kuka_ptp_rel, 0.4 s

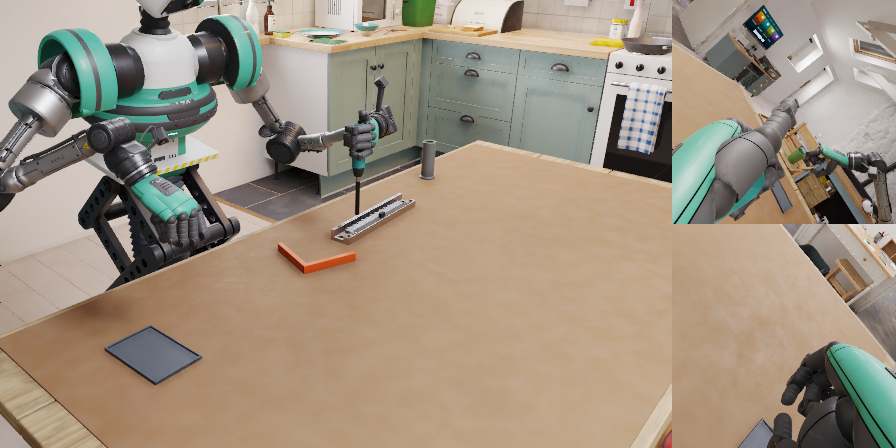R joints 25 55 -7 117 59 -79 8, 498 -285 174, 0 0 -100, 94 35 0, 1, tips 17 35 106, 18 59 108, 6 43 74, -10 40 66, -21 39 59. L joints 11 27 14 106 114 -80 24, 431 185 272, -35 -94 2, -94 35 -2, 0, tips 65 -95 79, 21 -43 78, 5 -43 79, -11 -36 77, -29 -49 76. Torso joints 238. Base. Camera 1334 -843 658, -60 69 -41, 75 66 1

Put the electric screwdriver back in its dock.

R: PTP_REL {A1 0.02, A2 -0.03, A3 -0.02, A4 -0.15, A5 0.04, A6 0.05, A7 -0.11}
R: GRIP(0.7)
L: PTP_REL {A1 -7.47, A2 1.74, A3 14.38, A4 2.80, A5 1.09, A6 2.27, A7 2.44}
